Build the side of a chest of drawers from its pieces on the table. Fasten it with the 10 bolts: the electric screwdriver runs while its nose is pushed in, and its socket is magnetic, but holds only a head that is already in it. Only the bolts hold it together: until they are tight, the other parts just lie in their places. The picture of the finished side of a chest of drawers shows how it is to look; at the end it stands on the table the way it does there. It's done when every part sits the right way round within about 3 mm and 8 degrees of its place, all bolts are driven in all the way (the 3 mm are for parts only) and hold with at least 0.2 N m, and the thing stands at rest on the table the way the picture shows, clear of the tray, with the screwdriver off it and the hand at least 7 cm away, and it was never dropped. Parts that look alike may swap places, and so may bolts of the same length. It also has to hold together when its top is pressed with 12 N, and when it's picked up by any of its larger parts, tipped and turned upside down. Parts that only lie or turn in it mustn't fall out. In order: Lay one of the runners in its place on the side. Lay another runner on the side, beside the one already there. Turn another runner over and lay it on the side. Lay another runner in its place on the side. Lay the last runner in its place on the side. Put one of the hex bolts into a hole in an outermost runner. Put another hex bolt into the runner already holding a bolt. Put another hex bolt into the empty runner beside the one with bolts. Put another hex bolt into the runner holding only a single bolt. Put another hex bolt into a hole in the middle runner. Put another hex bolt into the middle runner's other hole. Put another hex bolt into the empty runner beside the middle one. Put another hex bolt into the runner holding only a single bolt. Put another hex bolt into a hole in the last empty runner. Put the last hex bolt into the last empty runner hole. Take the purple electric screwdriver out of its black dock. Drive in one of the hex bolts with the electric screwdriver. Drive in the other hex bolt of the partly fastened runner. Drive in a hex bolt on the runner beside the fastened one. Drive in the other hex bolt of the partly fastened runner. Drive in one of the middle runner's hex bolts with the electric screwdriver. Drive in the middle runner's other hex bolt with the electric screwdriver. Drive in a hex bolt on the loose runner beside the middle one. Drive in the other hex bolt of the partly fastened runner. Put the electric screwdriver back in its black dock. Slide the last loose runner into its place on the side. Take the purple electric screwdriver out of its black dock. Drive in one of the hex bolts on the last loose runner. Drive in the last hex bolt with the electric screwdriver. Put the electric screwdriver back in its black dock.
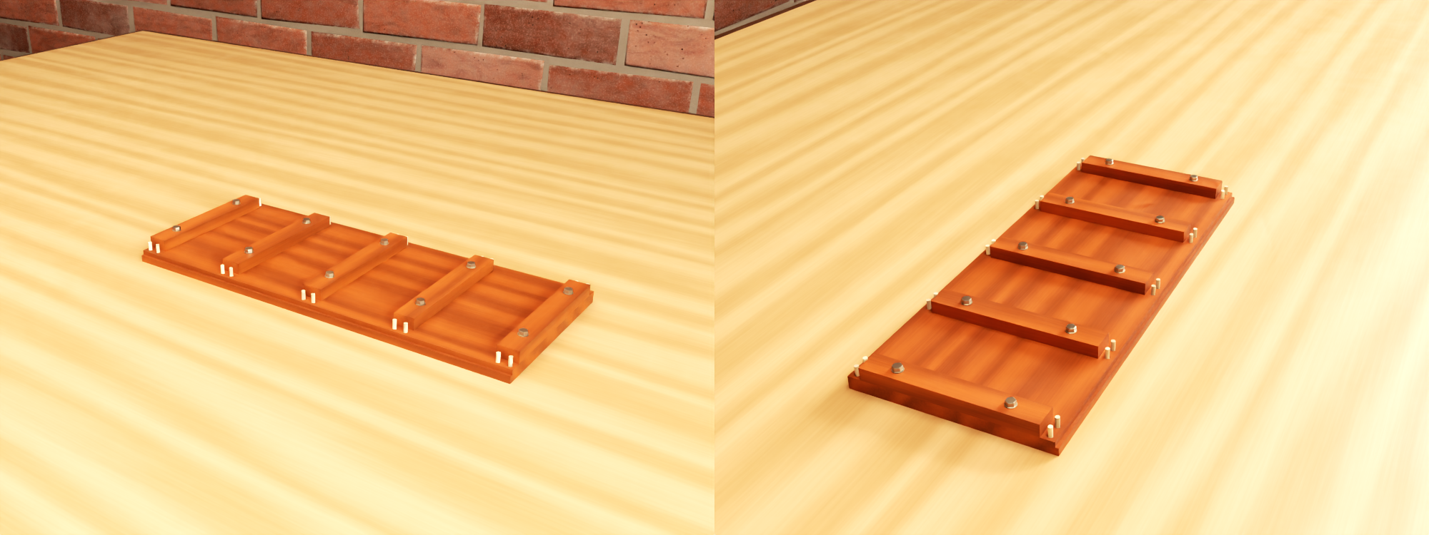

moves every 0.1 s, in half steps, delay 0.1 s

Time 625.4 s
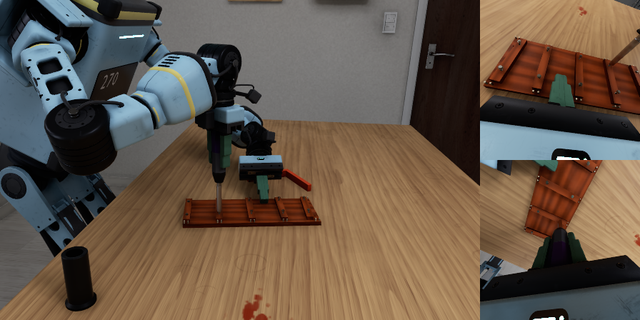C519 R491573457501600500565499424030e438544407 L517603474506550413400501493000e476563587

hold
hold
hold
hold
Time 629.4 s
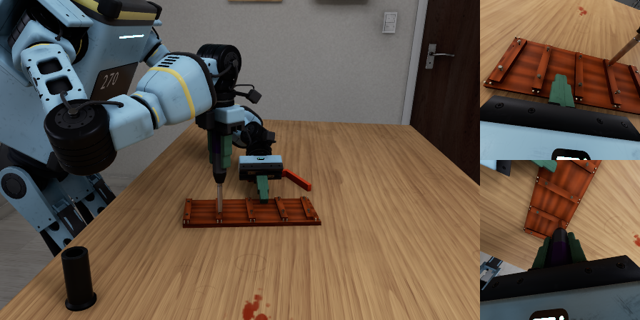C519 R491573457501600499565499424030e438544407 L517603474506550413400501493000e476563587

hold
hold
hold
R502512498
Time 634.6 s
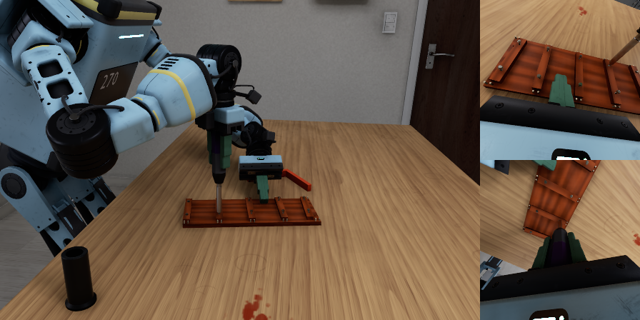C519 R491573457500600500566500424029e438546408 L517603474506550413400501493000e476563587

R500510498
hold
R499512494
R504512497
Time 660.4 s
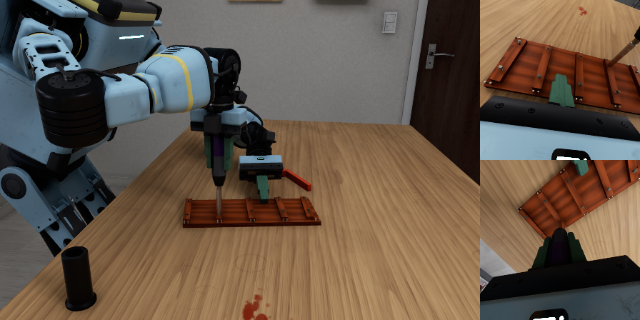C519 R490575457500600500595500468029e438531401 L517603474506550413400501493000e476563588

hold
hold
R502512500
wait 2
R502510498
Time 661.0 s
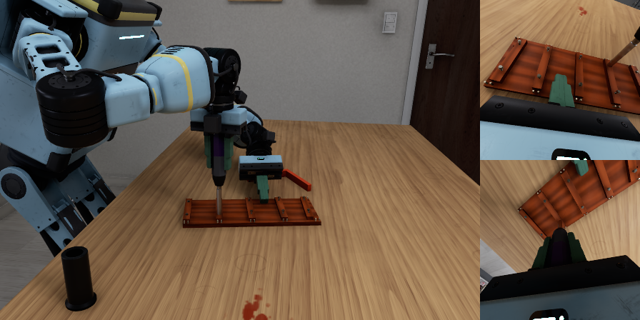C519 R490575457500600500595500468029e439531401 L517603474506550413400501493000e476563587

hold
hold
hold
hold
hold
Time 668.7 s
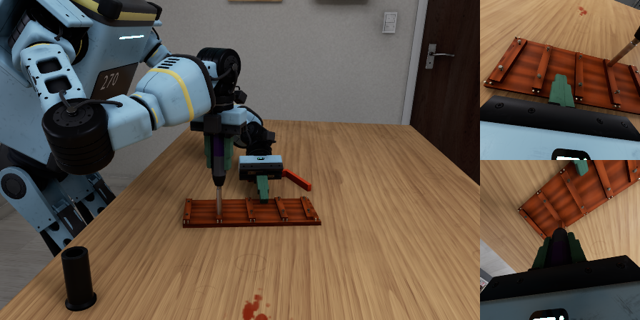C519 R490575457500600500595500468029e437544406 L517603474506550413400501493000e476563588

hold
hold
hold
hold
hold
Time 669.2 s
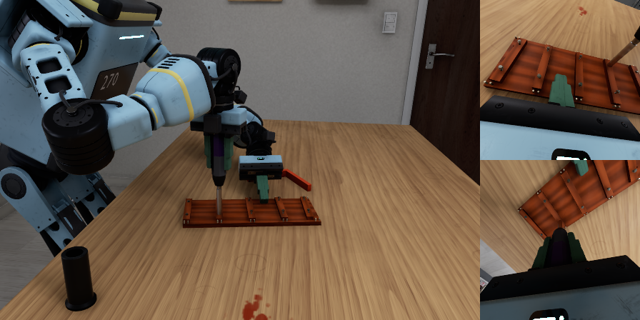C519 R490575457500600500595500468029e437544406 L517603474506550413400501493000e476563588

hold
hold
hold
hold
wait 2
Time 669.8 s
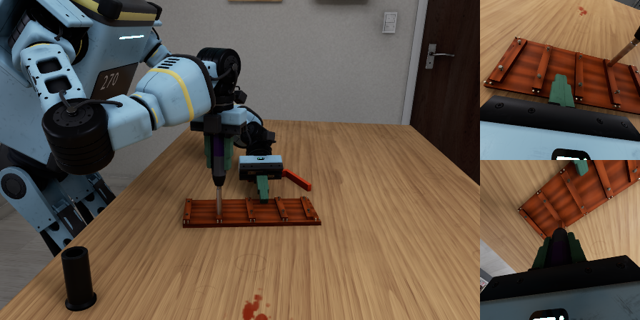C519 R490575457500600500595500468029e437544406 L517603474506550413400501493000e476563588

hold
hold
hold
hold
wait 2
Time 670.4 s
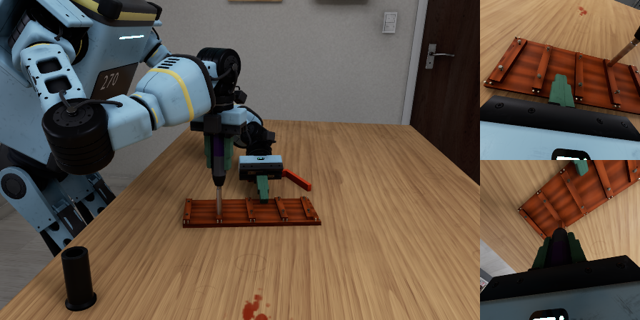C519 R490575457500600500595500468029e437544406 L517603474506550413400501493000e476563588

hold
hold
hold
hold
hold
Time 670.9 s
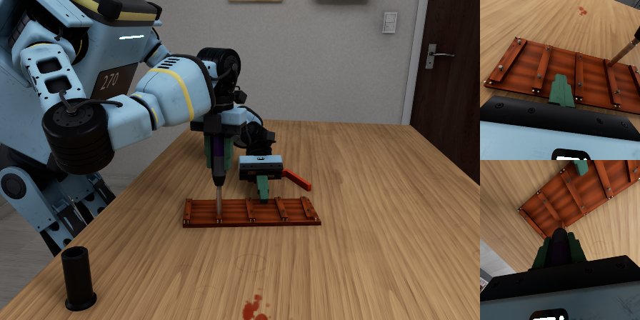C519 R490575457500600500595500468029e437544406 L517603474506550413400501493000e476563588

hold
hold
hold
hold
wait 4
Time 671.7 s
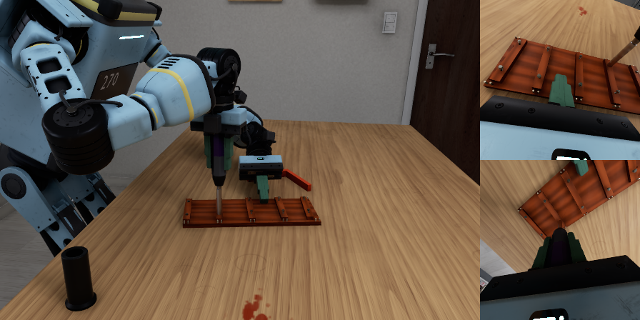C519 R490575457500600500595500468029e437544406 L517603474506550413400501493000e476563588

hold
hold
hold
hold
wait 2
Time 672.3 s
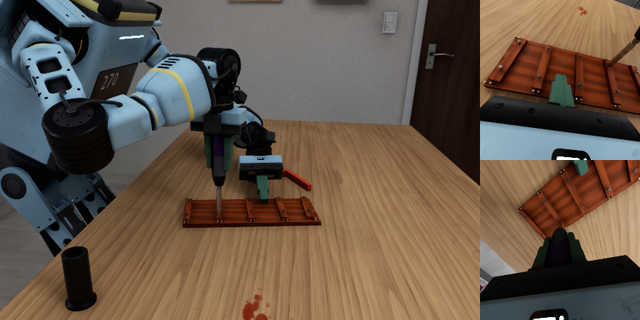C519 R490575457500600500595500468029e437544406 L517603474506550413400501493000e476563588

hold
hold
hold
hold
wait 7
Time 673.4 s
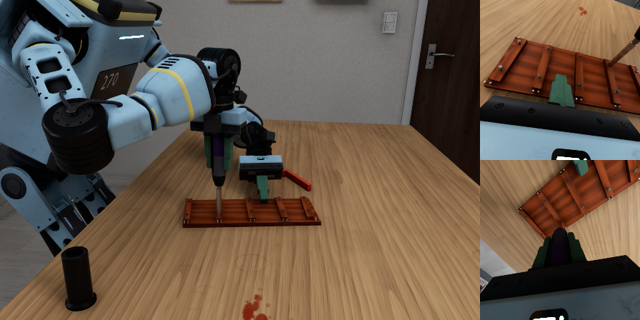C519 R490575457500600500595500468029e437544406 L517603474506550413400501493000e476563588

hold
hold
hold
hold
hold
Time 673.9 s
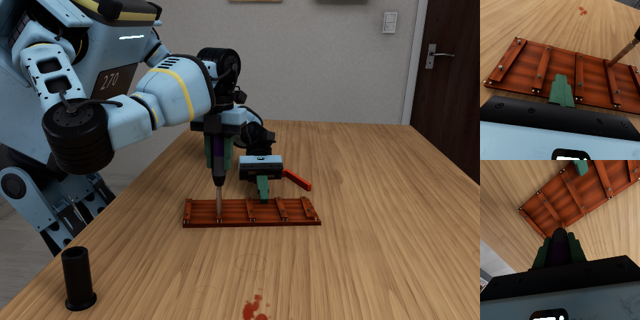C519 R490575457500600500595500468029e437544406 L517603474506550413400501493000e476563588

hold
hold
hold
hold
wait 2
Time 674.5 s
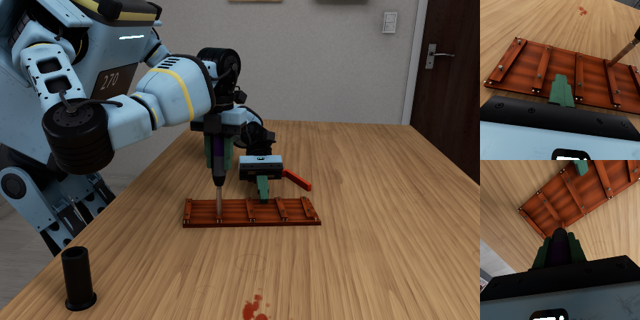C519 R490575457500600500595500468029e437544406 L517603474506550413400501493000e476563588

hold
hold
hold
hold
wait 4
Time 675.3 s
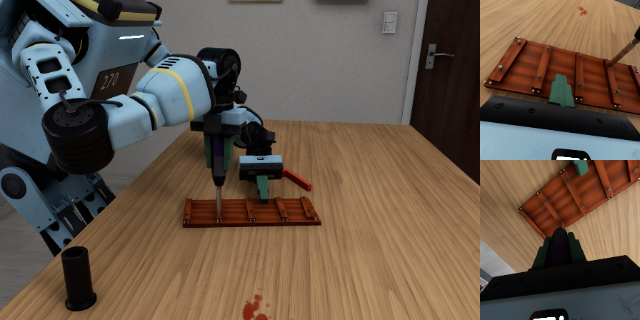C519 R490575457500600500595500468029e437544406 L517603474506550413400501493000e476563588

hold
hold
hold
hold
hold
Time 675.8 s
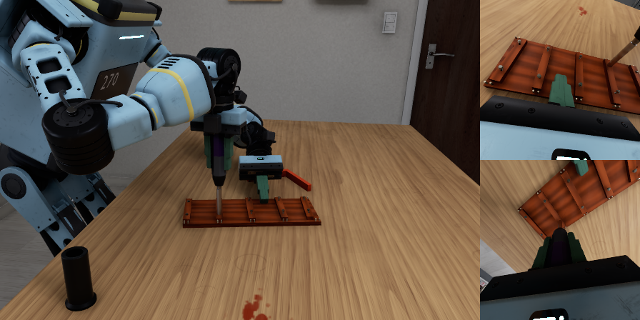C519 R490575457500600500595500468029e437544406 L517603474506550413400501493000e476563588

hold
hold
hold
hold
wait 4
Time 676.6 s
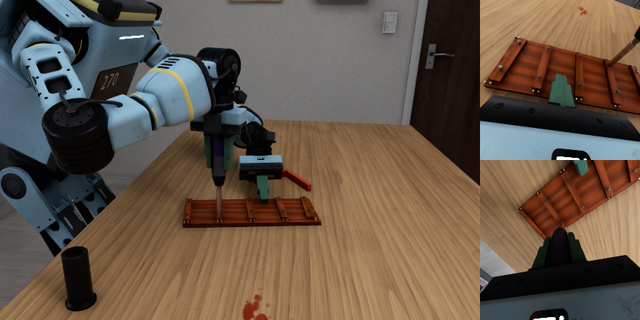C519 R490575457500600500595500468029e437544406 L517603474506550413400501493000e476563588

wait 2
R502506500
R502500500e501488496
R502492500
R500484498e503480491
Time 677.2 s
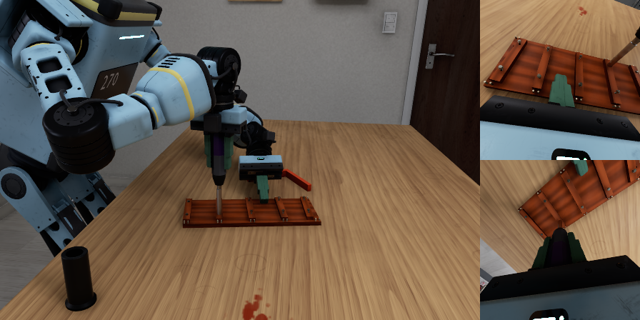C519 R490574457500600500595500467029e438542405 L517603474506550413400501493000e476563587

R500480498e505476491
R502478500
R502484514e514480500
R503488532e523476504
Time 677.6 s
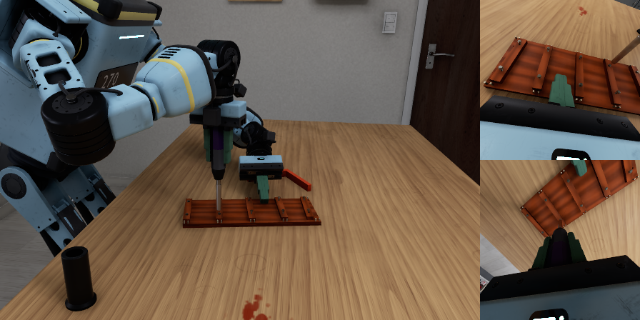C519 R490570457500600500595500467029e440538404 L518603474506550413400501493000e476563587

R503490554e537476514
R502492573502500500500e547476524
R500494571e545476527
R499494553e536474520
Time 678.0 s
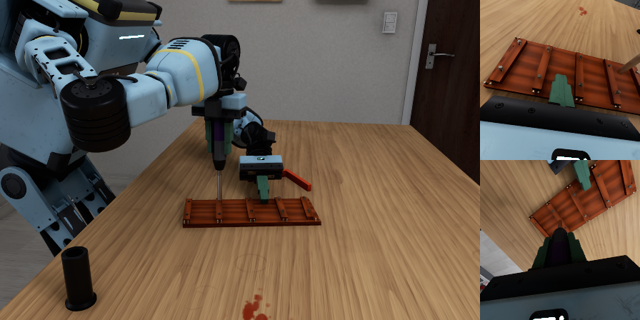C519 R490568470501600500595500467029e449532409 L518603474506550413400501493000e476563587

R499500531e522478510
R500504512
R502504502e502490498
hold
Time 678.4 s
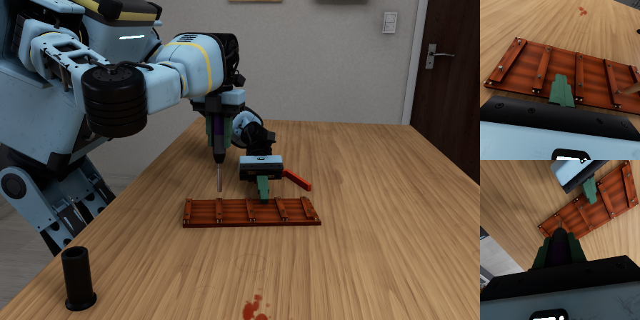C519 R490568476500600501595500467029e452529410 L518603474506550413400501493000e476563588

hold
hold
hold
hold
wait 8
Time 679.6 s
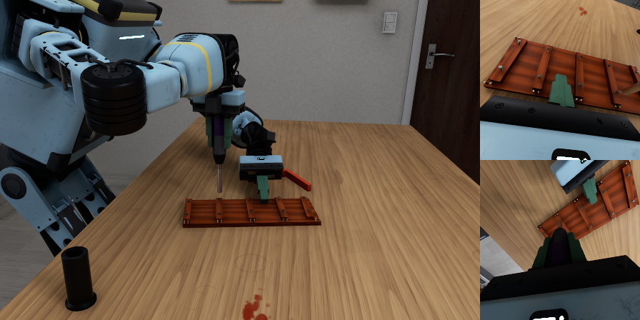C519 R490569476500600501595500467029e452529410 L518603474506550413400501493000e476563588

hold
hold
hold
hold
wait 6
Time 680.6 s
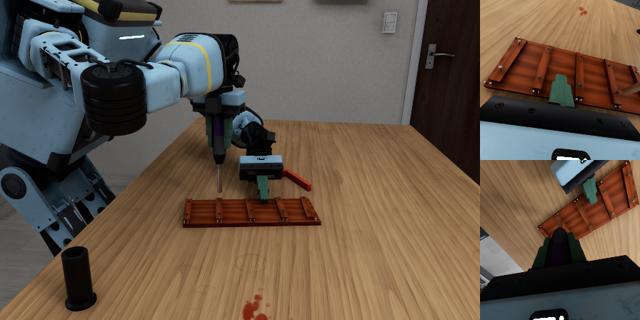C519 R490569476500600501595500467029e452529410 L518603474506550413400501493000e476563588

hold
hold
hold
hold
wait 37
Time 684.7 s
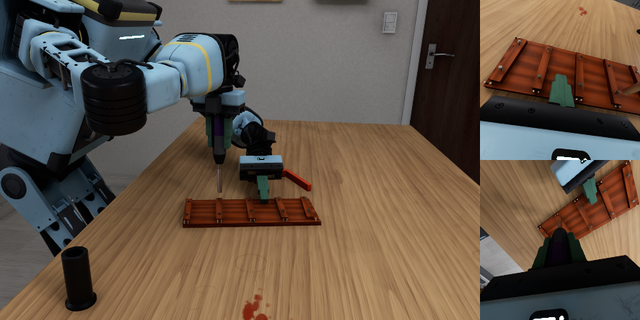C519 R490569476500600501595500467029e452529410 L518603474506550413400501493000e476563588

hold
hold
hold
hold
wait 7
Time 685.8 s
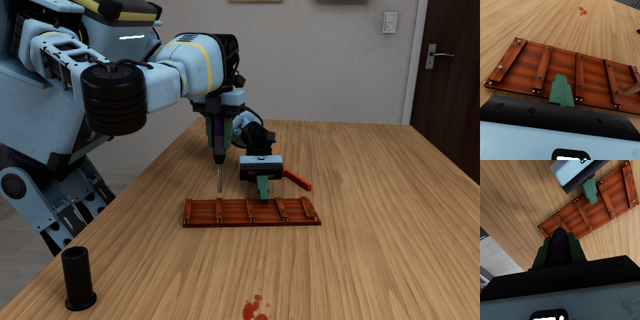C519 R490569476500600501595500467029e452529410 L518603474506550413400501493000e476563588

hold
hold
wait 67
R502500498
R501500494
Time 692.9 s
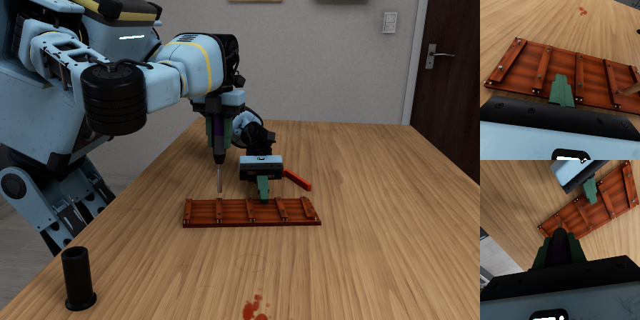C519 R490569476500600501595500467029e451529410 L518603474506550413400501493000e476563588

R500502490
R500504490
R501506494
R502508498
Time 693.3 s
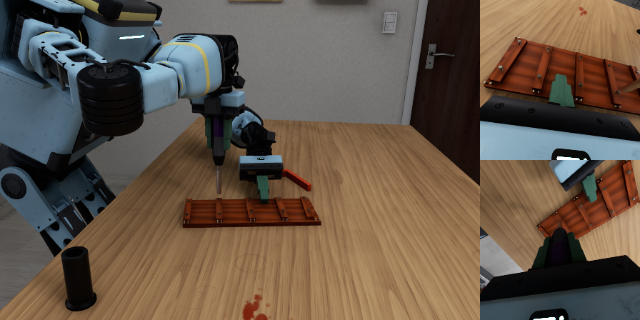C519 R489569474500600501595500467029e450529409 L518603474506550413400501493000e476563588

R502510500
R502512500
R502512500
R502512500
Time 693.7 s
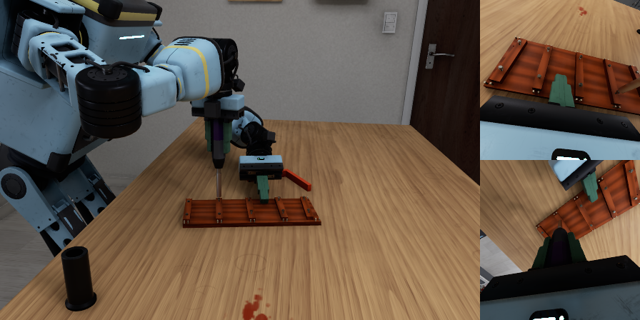C519 R489572474501600501595500467029e450530409 L518603474506550413400501493000e476563588

R502510498
R502510498
R504512497
hold
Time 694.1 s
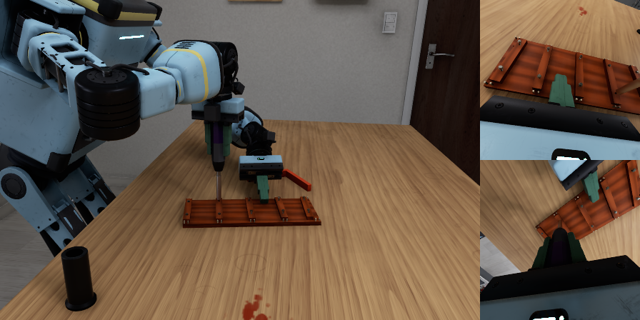C519 R489573474501600501595500467029e449531409 L518603474506550413400501493000e476563587

hold
R502510500
hold
hold
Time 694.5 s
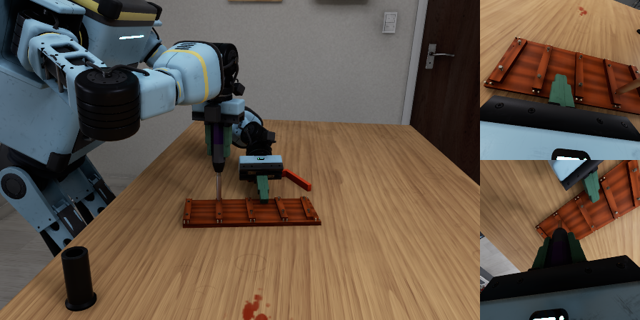C519 R489573474500600501595500467029e449531409 L517603474506550413400501493000e476563587

hold
R502510498
hold
hold
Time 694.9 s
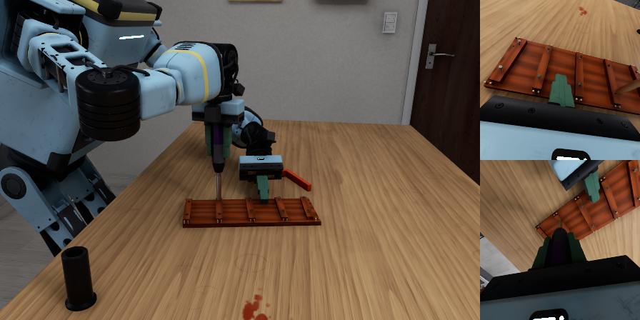C519 R489574474500600501595500468029e449531409 L517603474506550413400501493000e476563588

hold
R502510500
hold
hold
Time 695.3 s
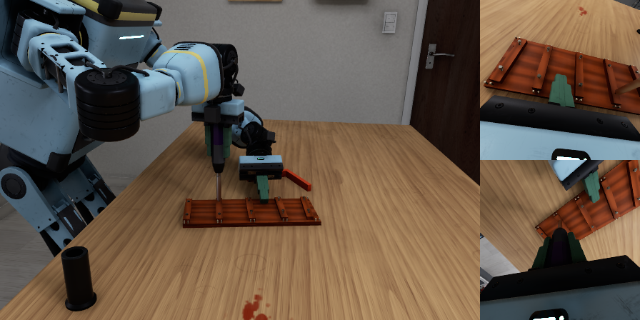C519 R489574474500600501595500468029e449531409 L517603474506550413400501493000e476563587

R502510498
hold
hold
hold
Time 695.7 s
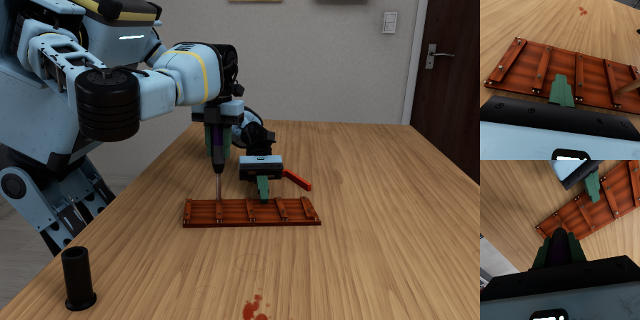C519 R489574474501600501595500468029e449531409 L517603474506550413400501493000e476563587

R502512500
hold
R502510498
hold
